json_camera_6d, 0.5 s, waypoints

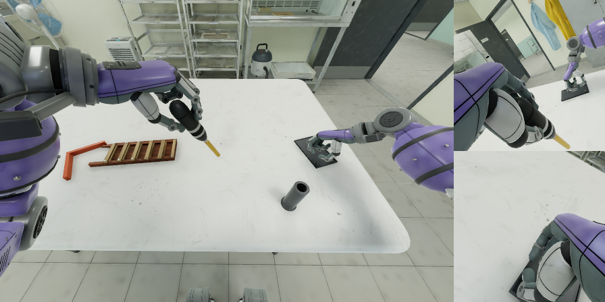R 329 20 560, -21 78 59, -51 -60 62, 7, tips 18 31 106, 18 63 108, 6 43 74, -10 40 66. L -74 -63 290, 37 42 83, -73 68 -2, 22, tips 15 -25 125, 24 -62 125, 6 -61 126, -10 -43 56. Base. Head 0 50. Camera 1235, 0 -64 -77
{"right": {"position": [0.329, 0.020, 0.560], "rotation": [-0.836, 0.166, -0.523, -0.507, -0.602, 0.617], "gripper": 0.007, "thumb": [0.018, 0.031, 0.106], "index": [0.018, 0.063, 0.108], "middle": [0.006, 0.043, 0.074], "ring": [-0.010, 0.040, 0.066]}, "left": {"position": [-0.074, -0.063, 0.290], "rotation": [0.572, 0.598, -0.561, -0.730, 0.684, -0.015], "gripper": 0.022, "thumb": [0.015, -0.025, 0.125], "index": [0.024, -0.062, 0.125], "middle": [0.006, -0.061, 0.126], "ring": [-0.010, -0.043, 0.056]}, "base": [0.000, 0.000, 0.000], "head": [0.000, 0.873]}

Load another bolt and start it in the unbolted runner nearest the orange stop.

{"right": {"position": [0.334, 0.005, 0.559], "rotation": [-0.976, -0.202, -0.079, 0.054, -0.580, 0.813], "gripper": 0.006, "thumb": [0.018, 0.032, 0.106], "index": [0.018, 0.063, 0.108], "middle": [0.006, 0.043, 0.074], "ring": [-0.010, 0.040, 0.066]}, "left": {"position": [-0.074, -0.063, 0.289], "rotation": [0.573, 0.598, -0.561, -0.729, 0.684, -0.015], "gripper": 0.007, "thumb": [0.017, -0.048, 0.118], "index": [0.022, -0.052, 0.122], "middle": [0.006, -0.050, 0.121], "ring": [-0.010, -0.043, 0.056]}, "base": [0.000, 0.000, 0.000], "head": [0.000, 0.872]}
